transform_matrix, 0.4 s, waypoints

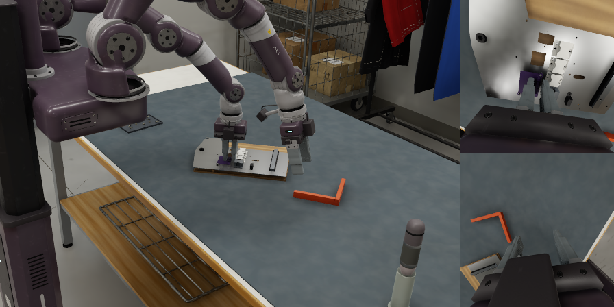R 483 -330 187, 13 -21 -97, -85 -53 0, 64. L 528 36 37, 0 1 -100, 70 -71 -1, 16. Base. Camera -418 -1230 845, 53 71 -45, 81 -59 2
right matrix: 0.508 -0.851 0.133 0.483 -0.825 -0.525 -0.208 -0.330 0.247 -0.004 -0.969 0.187; gripper: 0.064
left matrix: 0.714 0.700 -0.003 0.528 0.700 -0.714 0.010 0.036 0.005 -0.009 -1.000 0.037; gripper: 0.016
base: 0.000 0.000 0.000

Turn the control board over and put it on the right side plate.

right matrix: 0.509 -0.851 0.132 0.483 -0.825 -0.525 -0.209 -0.330 0.247 -0.003 -0.969 0.187
left matrix: 0.714 0.700 0.004 0.528 0.700 -0.714 0.015 0.037 0.013 -0.008 -1.000 0.037; gripper: 0.020
